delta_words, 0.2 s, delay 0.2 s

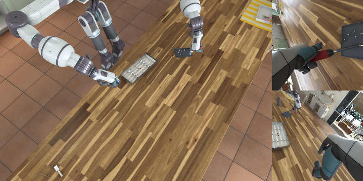R -168 1185 745, 0 100 0, 100 0 -8, 17, tips 25 32 133, 26 85 135, 9 55 93. L 527 1345 1174, 67 74 5, 40 -42 81, 0, tips 84 -118 98, 31 -41 84, 7 -41 72. Base. Camera 1469, 0 86 51, 100 0 0

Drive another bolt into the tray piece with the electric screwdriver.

R right 0 tipaway 0t500500500i500500500m500499500 L left 33 down 53 near 52 tipaway 16 cw 18 tipleft 7t499500501i500499495m500494497 B500500500
